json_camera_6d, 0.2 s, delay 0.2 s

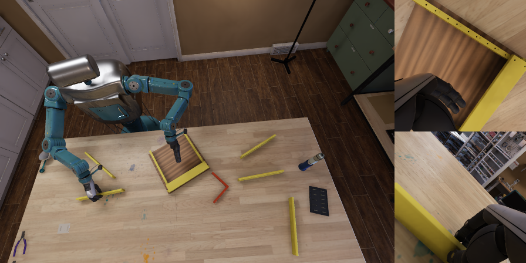R -590 380 1100, 7 52 85, 19 83 -52, 5, tips 16 37 125, 22 58 125, 4 58 125. L -108 168 1065, 24 96 -11, 11 -14 -98, 45, tips 15 -17 124, 21 -77 125, 4 -77 125. Base. Camera 1157, -6 -45 -89
{"right": {"position": [-0.590, 0.380, 1.100], "rotation": [0.980, -0.196, 0.037, 0.187, 0.832, -0.522], "gripper": 0.005, "thumb": [0.016, 0.037, 0.125], "index": [0.022, 0.058, 0.125], "middle": [0.004, 0.058, 0.125]}, "left": {"position": [-0.108, 0.168, 1.065], "rotation": [0.964, -0.224, 0.144, 0.113, -0.143, -0.983], "gripper": 0.045, "thumb": [0.015, -0.017, 0.124], "index": [0.021, -0.077, 0.125], "middle": [0.004, -0.077, 0.125]}, "base": [0.000, 0.000, 0.000]}

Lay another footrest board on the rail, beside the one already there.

{"right": {"position": [-0.592, 0.361, 1.063], "rotation": [0.977, -0.211, 0.029, 0.195, 0.831, -0.522], "gripper": 0.000, "thumb": [0.017, 0.055, 0.118], "index": [0.020, 0.047, 0.121], "middle": [0.004, 0.052, 0.122]}, "left": {"position": [-0.112, 0.166, 1.064], "rotation": [0.965, -0.209, 0.157, 0.130, -0.135, -0.982], "gripper": 0.034, "thumb": [0.015, -0.023, 0.124], "index": [0.021, -0.072, 0.125], "middle": [0.004, -0.073, 0.125]}, "base": [0.000, 0.000, 0.000]}
